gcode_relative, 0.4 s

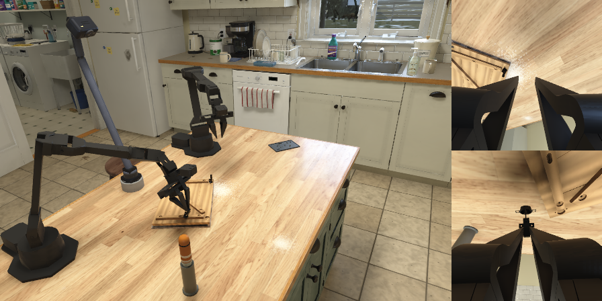R 422 -130 110, 50 -2 -87, -9 99 -7, 8. L 302 287 198, 20 -17 -96, 64 77 0, 22. Camera 1051 -849 784, -48 76 -44, 86 51 -5

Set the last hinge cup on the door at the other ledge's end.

T1 G91 G1 X25.4 Y72.6 Z-6.6 A1.4 B-9.1 C20.7 S3.3
